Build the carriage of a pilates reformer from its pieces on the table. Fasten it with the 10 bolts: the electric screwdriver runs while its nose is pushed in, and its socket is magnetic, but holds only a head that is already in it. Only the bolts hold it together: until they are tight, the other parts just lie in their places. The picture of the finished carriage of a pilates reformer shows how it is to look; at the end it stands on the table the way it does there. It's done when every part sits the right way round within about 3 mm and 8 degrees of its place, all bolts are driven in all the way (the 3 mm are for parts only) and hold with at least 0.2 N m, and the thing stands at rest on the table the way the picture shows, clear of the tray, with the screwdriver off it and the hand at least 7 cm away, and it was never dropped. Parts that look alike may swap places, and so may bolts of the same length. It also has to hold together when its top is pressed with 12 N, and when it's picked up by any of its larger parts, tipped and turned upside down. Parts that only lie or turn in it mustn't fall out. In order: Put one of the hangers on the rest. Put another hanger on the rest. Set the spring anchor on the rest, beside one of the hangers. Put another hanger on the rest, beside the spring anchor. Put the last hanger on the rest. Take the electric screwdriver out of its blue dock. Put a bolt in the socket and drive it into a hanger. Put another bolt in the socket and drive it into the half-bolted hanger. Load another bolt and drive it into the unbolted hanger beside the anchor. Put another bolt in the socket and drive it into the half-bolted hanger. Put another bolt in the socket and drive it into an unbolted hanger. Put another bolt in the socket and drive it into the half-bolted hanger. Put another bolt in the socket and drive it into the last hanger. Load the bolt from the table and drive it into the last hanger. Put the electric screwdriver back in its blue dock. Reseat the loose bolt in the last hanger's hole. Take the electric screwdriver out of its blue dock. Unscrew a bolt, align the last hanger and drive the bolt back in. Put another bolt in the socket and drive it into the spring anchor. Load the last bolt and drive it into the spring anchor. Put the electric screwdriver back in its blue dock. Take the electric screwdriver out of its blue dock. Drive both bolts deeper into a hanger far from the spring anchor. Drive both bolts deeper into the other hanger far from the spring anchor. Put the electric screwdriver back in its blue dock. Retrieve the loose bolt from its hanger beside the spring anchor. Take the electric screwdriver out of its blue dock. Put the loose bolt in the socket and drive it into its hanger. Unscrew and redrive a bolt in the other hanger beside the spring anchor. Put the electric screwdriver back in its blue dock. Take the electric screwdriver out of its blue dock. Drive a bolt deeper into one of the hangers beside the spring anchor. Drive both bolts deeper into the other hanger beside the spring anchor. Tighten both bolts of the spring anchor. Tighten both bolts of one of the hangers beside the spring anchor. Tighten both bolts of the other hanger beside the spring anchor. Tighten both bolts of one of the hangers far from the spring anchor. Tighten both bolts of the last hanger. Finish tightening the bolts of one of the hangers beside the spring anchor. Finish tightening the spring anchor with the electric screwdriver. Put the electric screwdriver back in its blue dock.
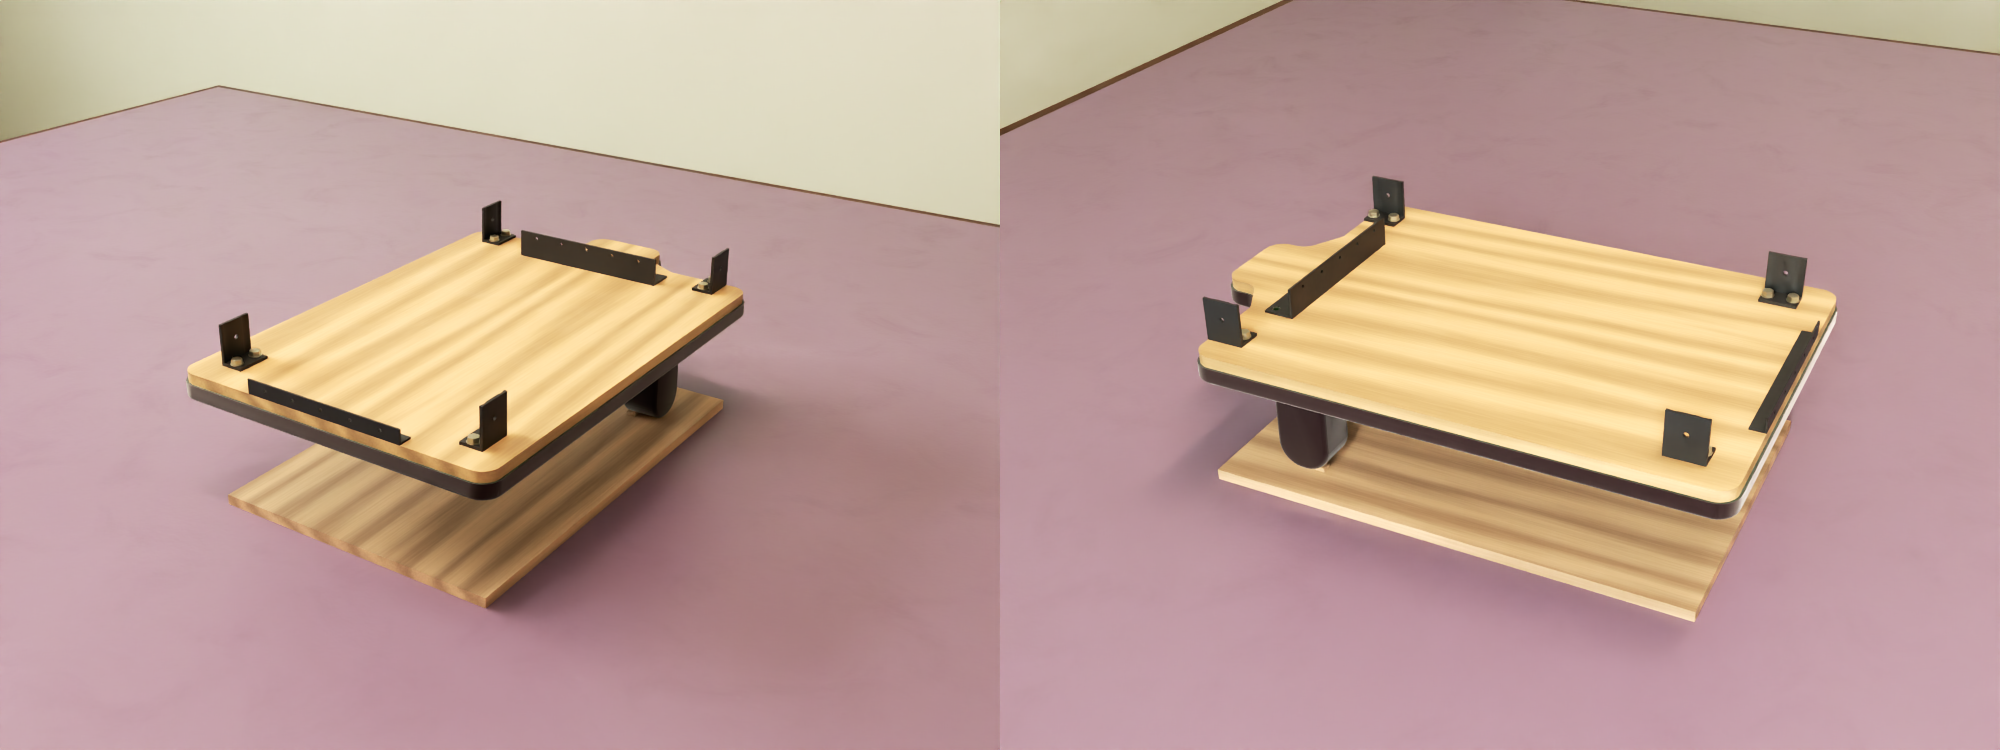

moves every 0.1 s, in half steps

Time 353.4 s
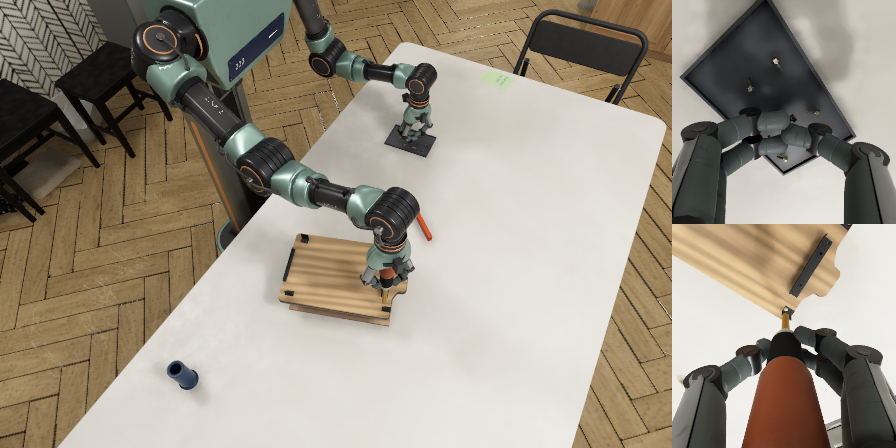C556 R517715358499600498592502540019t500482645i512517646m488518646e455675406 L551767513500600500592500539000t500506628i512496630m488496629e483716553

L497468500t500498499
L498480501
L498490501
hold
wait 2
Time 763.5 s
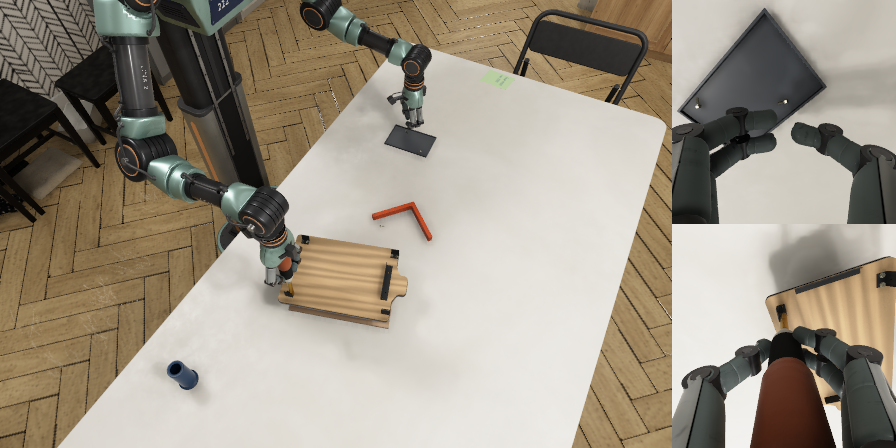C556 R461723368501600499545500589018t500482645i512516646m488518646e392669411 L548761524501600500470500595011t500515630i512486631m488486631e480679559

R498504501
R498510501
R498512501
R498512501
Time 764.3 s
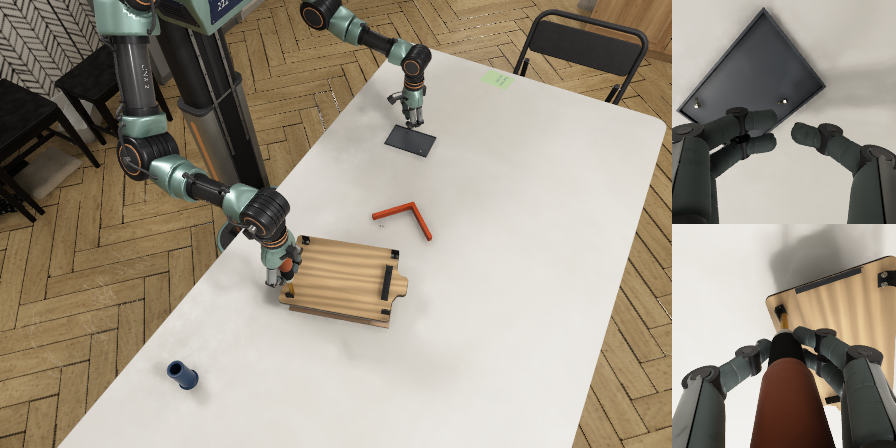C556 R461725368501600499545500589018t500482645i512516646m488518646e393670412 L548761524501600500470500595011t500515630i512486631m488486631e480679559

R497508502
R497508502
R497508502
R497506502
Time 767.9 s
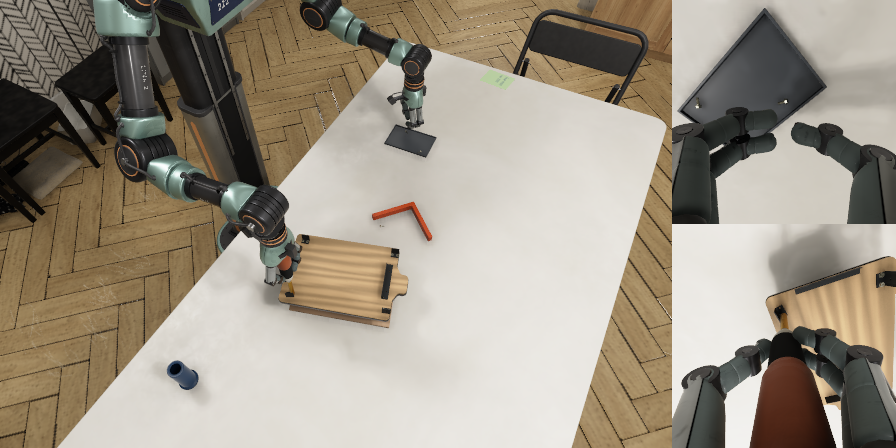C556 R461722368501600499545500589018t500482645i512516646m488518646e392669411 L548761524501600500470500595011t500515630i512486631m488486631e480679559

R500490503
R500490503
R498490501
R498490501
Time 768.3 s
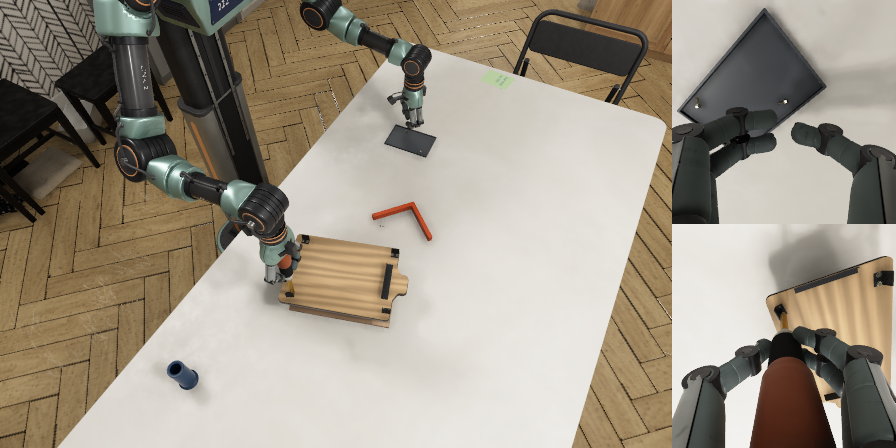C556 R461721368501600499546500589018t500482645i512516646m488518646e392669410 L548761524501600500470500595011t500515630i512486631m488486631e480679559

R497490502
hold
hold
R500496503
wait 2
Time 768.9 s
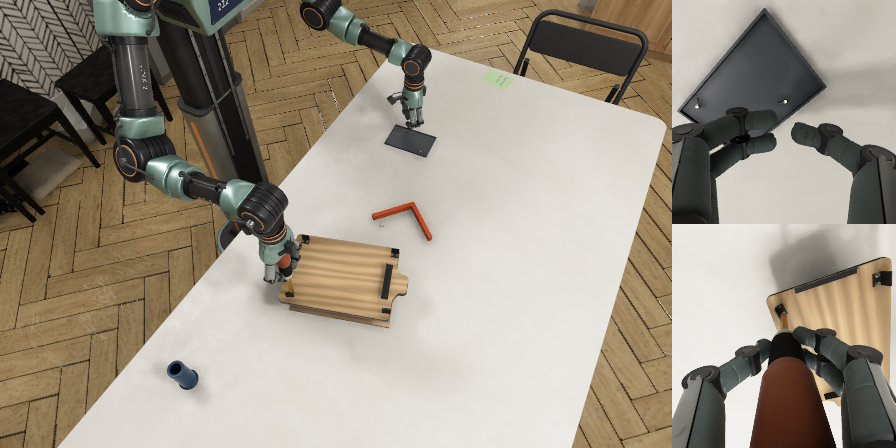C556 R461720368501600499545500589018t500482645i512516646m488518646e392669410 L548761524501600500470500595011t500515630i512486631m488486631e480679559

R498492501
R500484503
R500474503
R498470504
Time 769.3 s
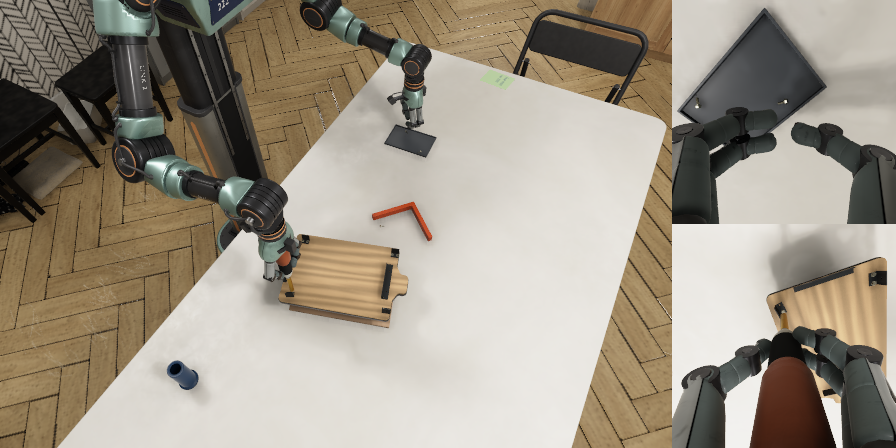C556 R461717368501600499545500589018t500482645i512516646m488518646e392668409 L548761524501600500470500595011t500515630i512486631m488486631e480679559

R497472502
R497482502
hold
R498496501
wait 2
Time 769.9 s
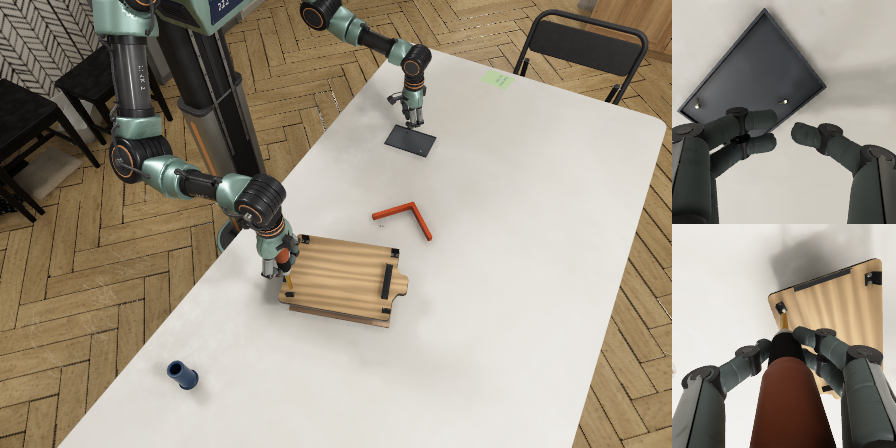C556 R461715368501600499545500589018t500482645i512516646m488518646e391667408 L548761524501600500470500595011t500515630i512486631m488486631e480679559

hold
hold
hold
hold
hold
hold
hold
hold
hold
hold
hold
hold
hold
hold
hold
hold
Rm500471486
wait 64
R500494503
R498488501
R498478501
R498468501
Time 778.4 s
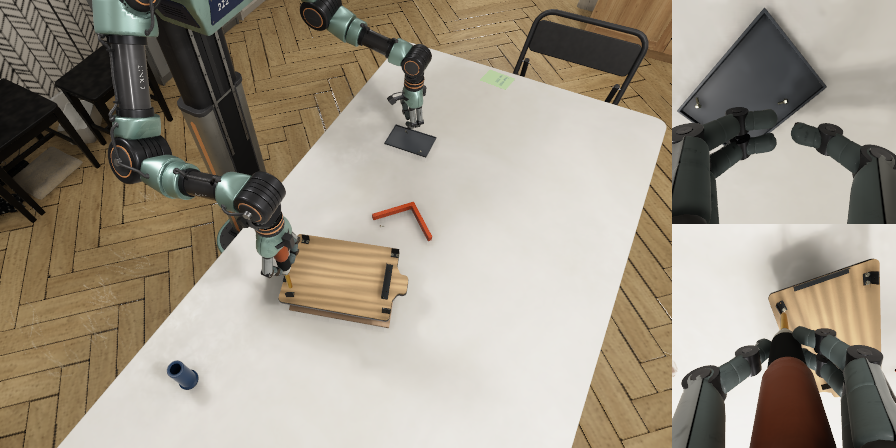C556 R461713368501600499545500589018t500482645i512516646m488518646e391667407 L548761524501600500470500595011t500515630i512486631m488486631e480679559

R497464502
R497470502
R498478504
R500486503
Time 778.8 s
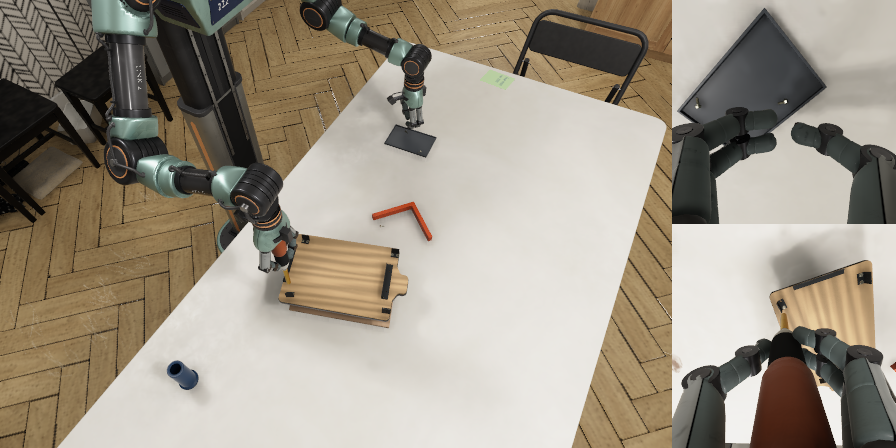C556 R461708368501600499545500589018t500482645i512516646m488518646e391665405 L548761524501600500470500595011t500515630i512486631m488486631e480679559

hold
hold
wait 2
B500503500
B500513500
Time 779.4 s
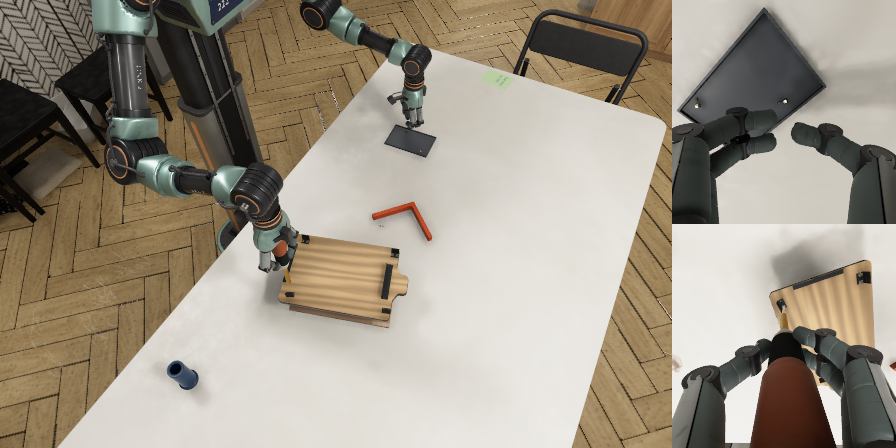C556 R461708368501600499545500589018t500482645i512516646m488518646e391665405 L548760524501600500470500595011t500515630i512486631m488486631e480679559

B500529500
B500545500
B500554500
B500555500
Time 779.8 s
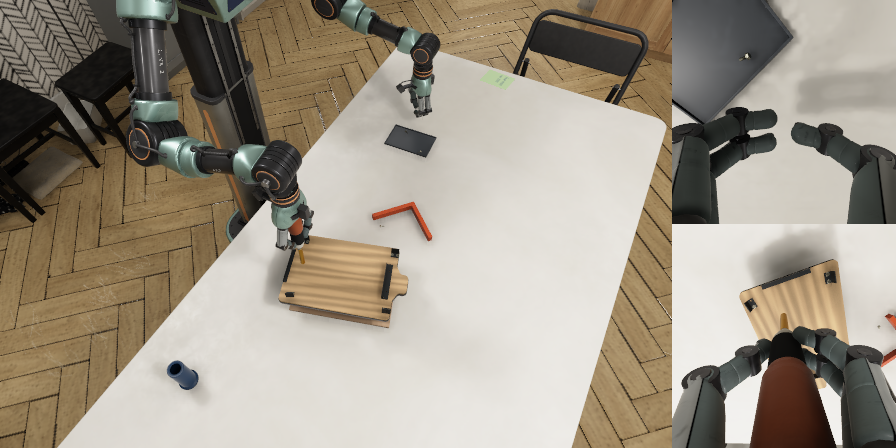C556 R471707385501600499545500589018t500482645i512516646m488518646e399665419 L558761540501600500470500595011t500515630i512486631m488486631e489679573

B501548500
R494498495 B501533500
B500515500
hold
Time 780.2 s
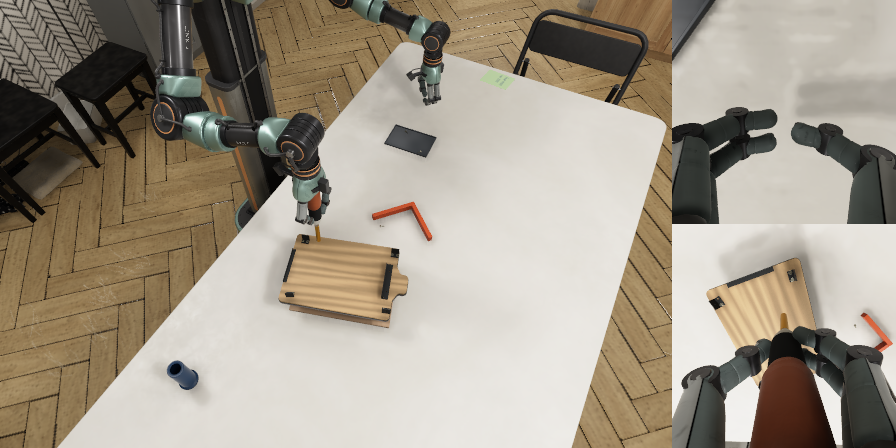C556 R478707396501600499546501589018t500482645i512516646m488518646e407665431 L565761551500600499470501595011t500515630i512486631m488486631e496679586

hold
hold
Rm500472486
hold
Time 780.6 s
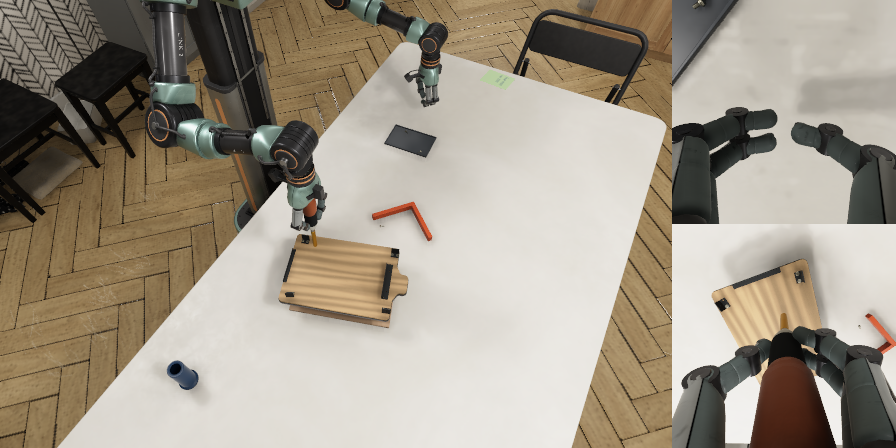C556 R476708394501600499546500589018t500482645i512516646m488518646e406665431 L563760550501600500470500595011t500515630i512486631m488486631e496679585

hold
hold
hold
hold
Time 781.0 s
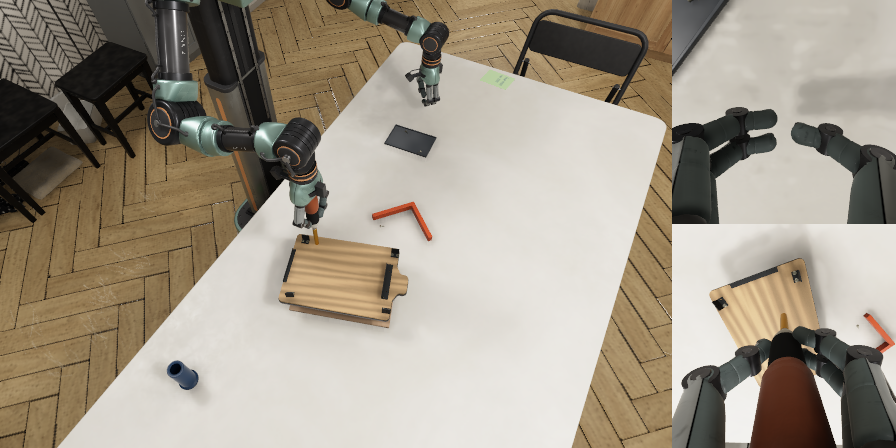C556 R476707394501600499545500589018t500482645i512516646m488518646e406665431 L564761550501600500470500595011t500515630i512486631m488486631e496679585

hold
hold
hold
hold
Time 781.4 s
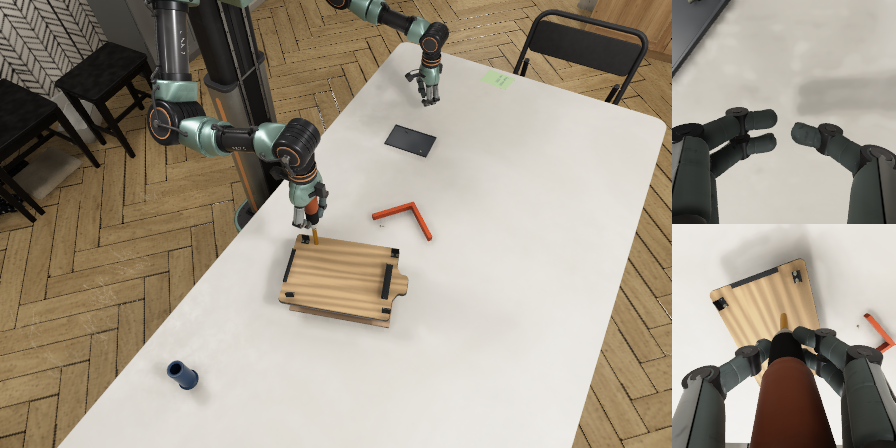C556 R476707394501600499546500589018t500482645i512516646m488518646e406665431 L564761550501600500470500595011t500515630i512486631m488486631e496679585

hold
hold
hold
hold
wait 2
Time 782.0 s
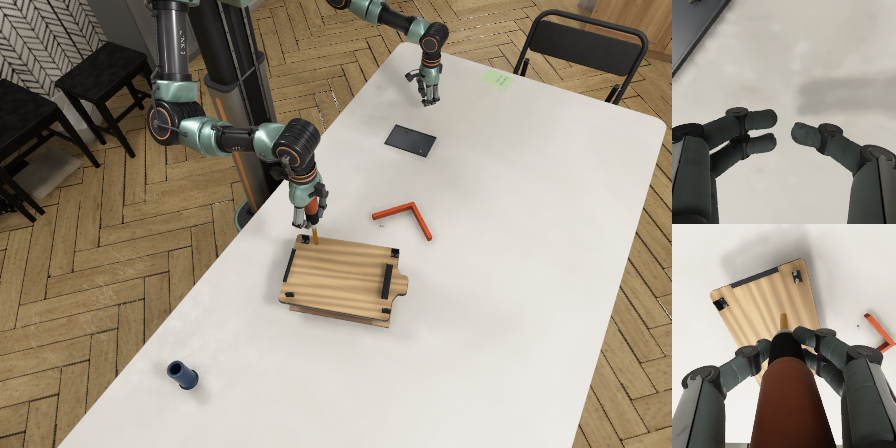C556 R476707394501600499546500589018t500482645i512516646m488518646e406665431 L563761550501600500470500595011t500515630i512486631m488486631e496679585

hold
R504498505500496500500
R513500508502492499500
R530502517503482498500
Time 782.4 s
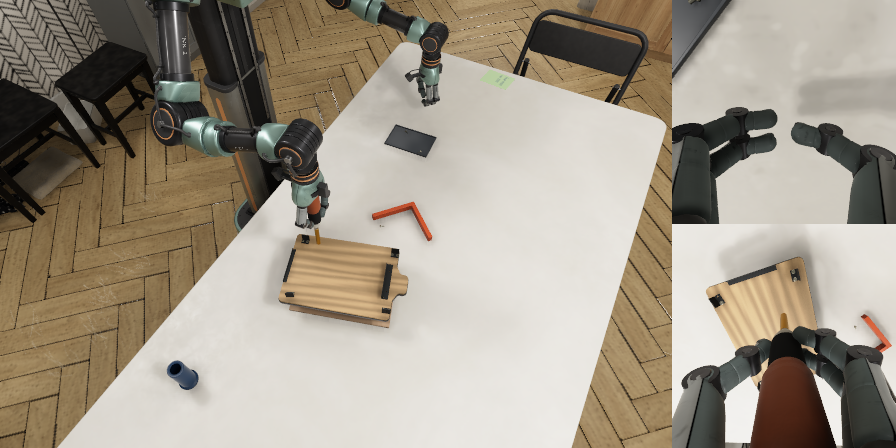C556 R478708395502600500542499591018t500482645i512516646m488518646e408666432 L563761550501600500470500595011t500515630i512486631m488486631e496679585

R550504528506472498500
R567506537508464497500
R578510545509458496500
R582512551509454496500
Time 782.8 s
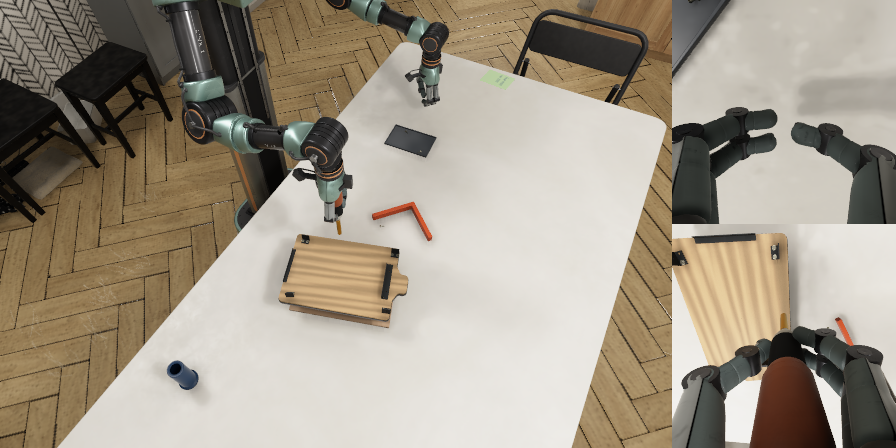C556 R492711402503600507517493598018t500482645i512516646m488518646e422670438 L564761550501600500470500595011t500515630i512486631m488486631e496679585

R583512558509452496500
R578514562508454494500
R572516564508456494500
R567514560506458495500
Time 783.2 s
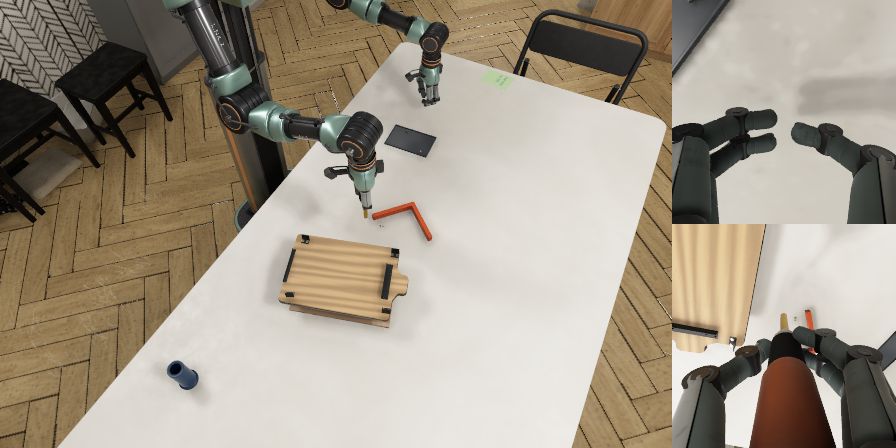C556 R509714415502599514484486598018t500482645i512516646m488518646e439672448 L564761550501600500470500595011t500515630i512486631m488486631e496679585

R558510554505464496500
R545506544505472496500
R531502532503480498500
R513500515500488497500
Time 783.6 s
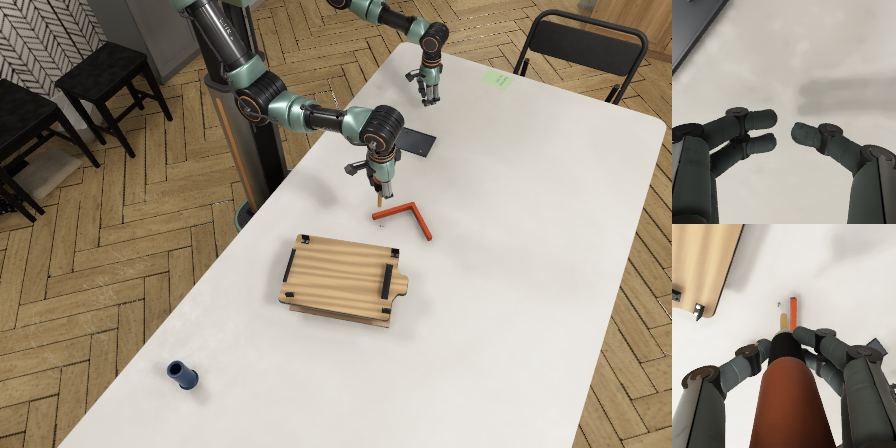C556 R518716423501598518466484593018t500482645i512516646m488518646e449670454 L564761550500600500470500595011t500515630i512486631m488486631e496679585

R503498508
hold
hold
hold
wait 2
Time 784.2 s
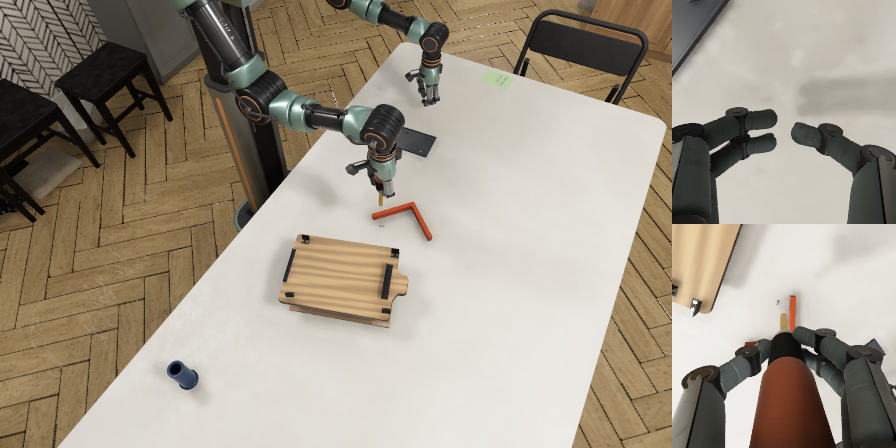C556 R518716423502598517465484592018t500482645i512516646m488518646e449671455 L564761550501600500470500595011t500515630i512486631m488486631e496679585

hold
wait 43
R500510503501500502500
R503526508
R506548511500500503500
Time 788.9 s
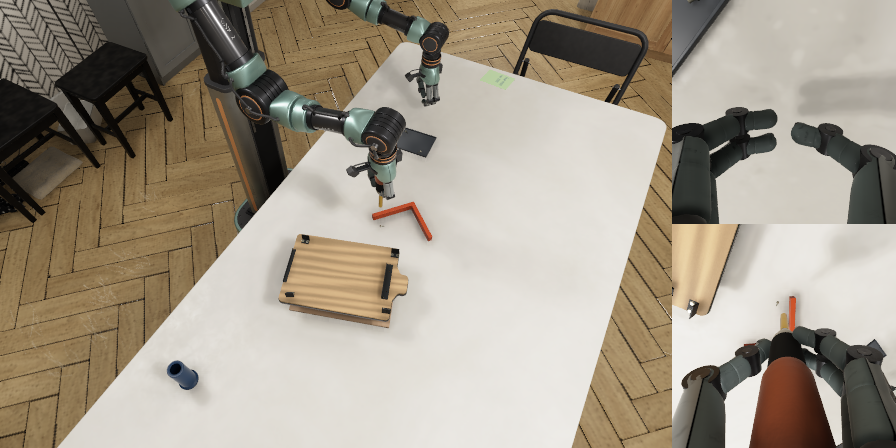C556 R518719424501598518465483592018t500482645i512516646m488518646e450670455 L564761550501600500470500595011t500515630i512486631m488486631e496679585

R506564511498500504500
R504570512
R504570512500500503500
R503560510
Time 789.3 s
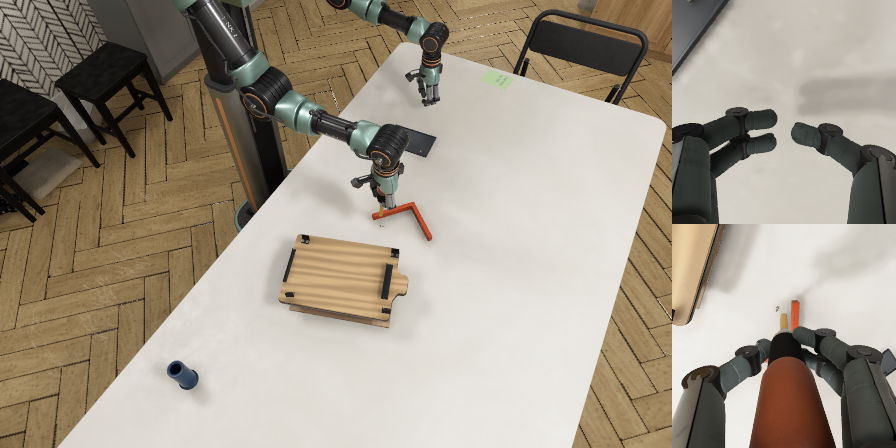C556 R520734426498598518465483592018t500482645i512516646m488518646e452670457 L564761550501600500470500595011t500515630i512486631m488486631e496679585

R503548510
R500528507500500500500
R499518506
R498506501
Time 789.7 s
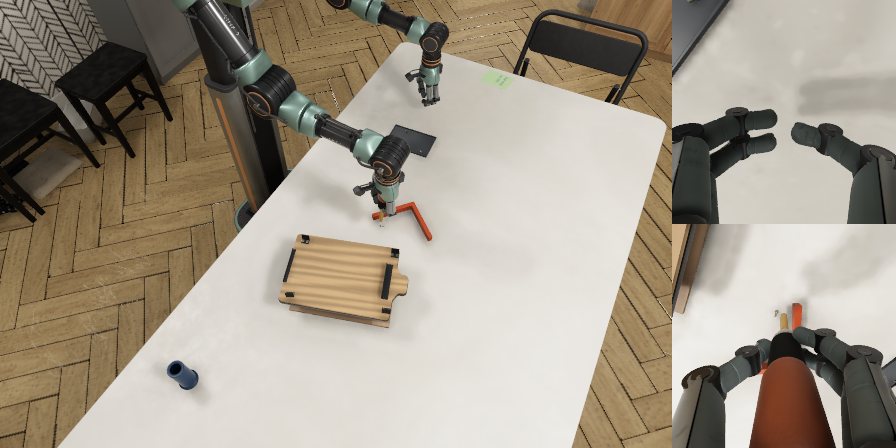C556 R520742427497598518465482592018t500482645i512516646m488518646e454669457 L564761550501600500470500595011t500515630i512486631m488486631e496679585

hold
hold
hold
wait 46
R498498501
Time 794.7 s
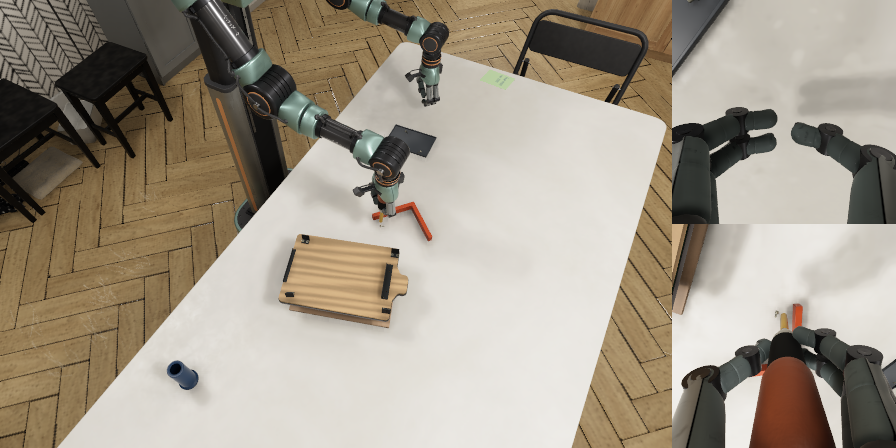C556 R520742427497598518465482592018t500482645i512516646m488518646e454669457 L564761550501600500470500595011t500515630i512486631m488486631e496679585

R498502501
R498506501
R497510502499500498500
R495512504
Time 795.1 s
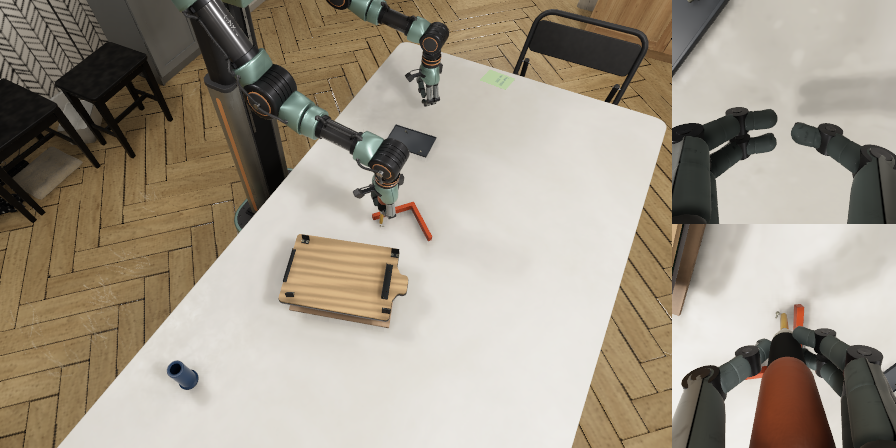C556 R520745428498598518465483592018t500482645i512516646m488518646e454669457 L564761550501600500470500595011t500515630i512486631m488486631e496679585

R495508504499500498500
R497504500
hold
R498498494
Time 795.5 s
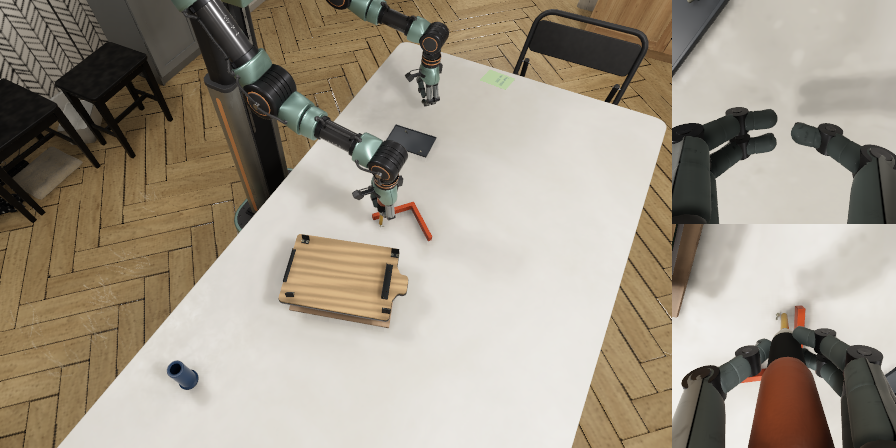C556 R520746428498598517465483592018t500482645i512516646m488518646e454669457 L564761550501600500470500595011t500515630i512486631m488486631e496679585

R497498490
R498498484
R499498481m500472487
R497496480
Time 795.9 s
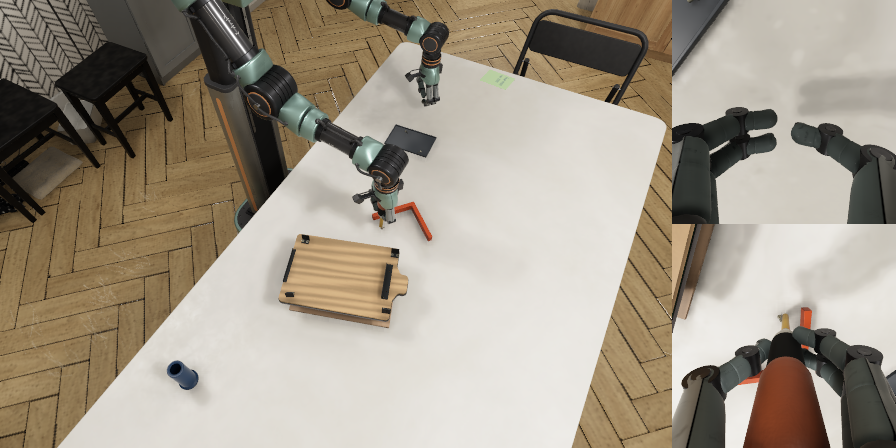C556 R520746424498598518465483592018t500482645i512516645m488518646e455668455 L564761550501600500470500595011t500515630i512486631m488486631e496679585

R497496480
R499498481
R498498484
R497498482
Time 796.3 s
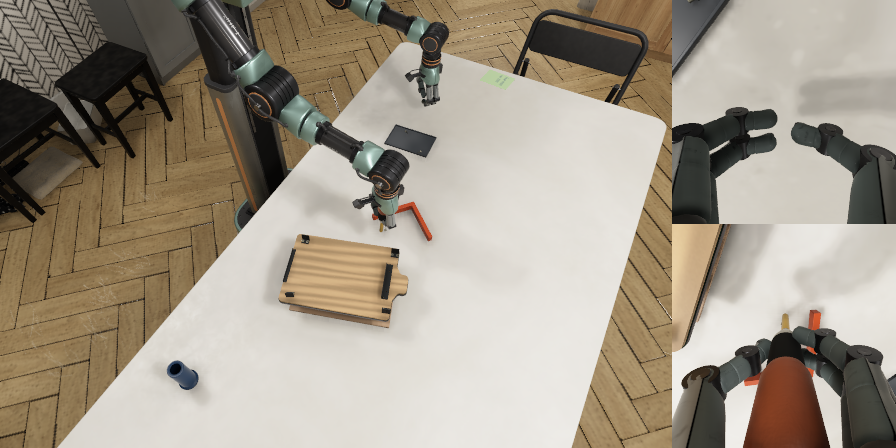C556 R520746421498598518465483592018t500482645i512516645m488518646e456666452 L564761550501600500470500595011t500515630i512486631m488486631e496679585

R497498482
R497496482
R498496487
R498492491
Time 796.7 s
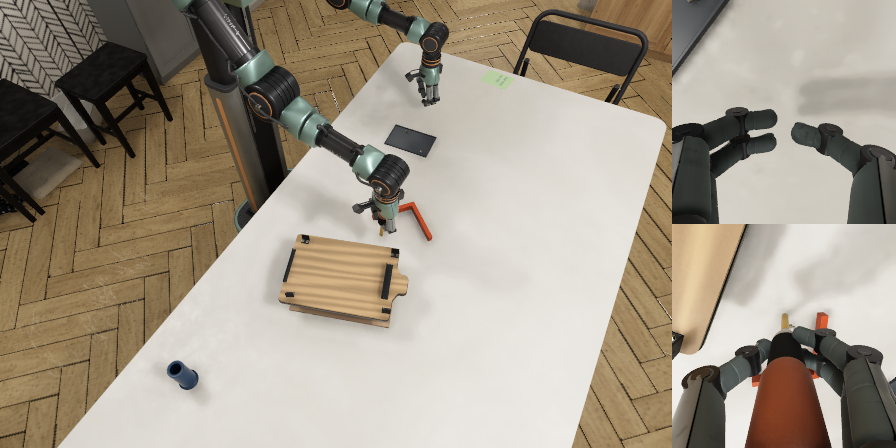C556 R520746417498598518465483592018t500482645i512516645m488518646e457664449 L564761550501600500470500595011t500515630i512486631m488486631e496679585

R498480497
R499468498
R497466500
R497472500
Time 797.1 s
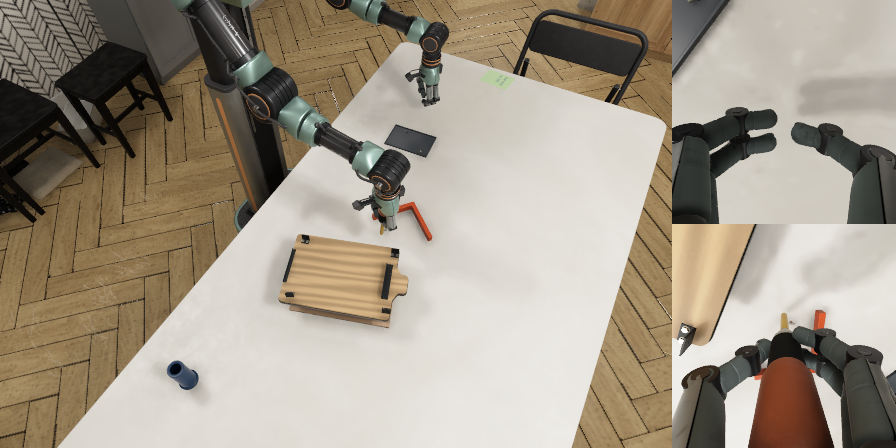C556 R520741416498599517465483592018t500482645i512516645m488518646e455665449 L564761550501600500470500595011t500515630i512486631m488486631e496679585

R497482500
R498492501
hold
hold
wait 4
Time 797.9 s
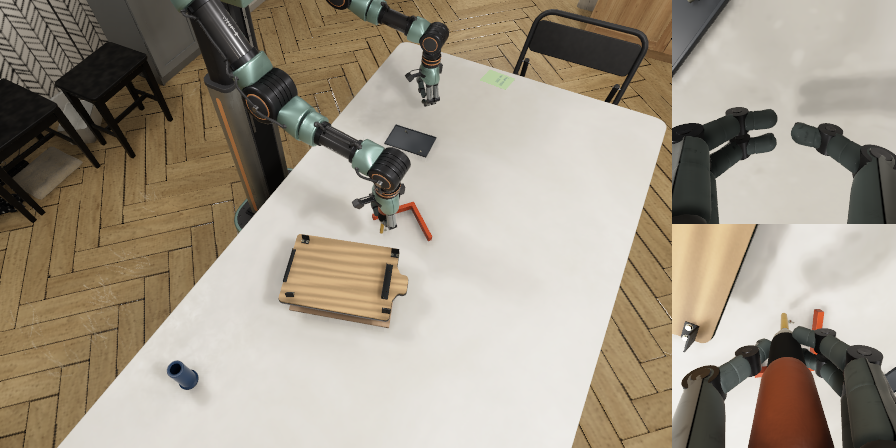C556 R520740416498598517465483592018t500482645i512516645m488518646e455665449 L564761550501600500470500595011t500515630i512486631m488486631e496679585

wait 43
R498488501
R500478500
R506456498497498500500
R513436498494498499500
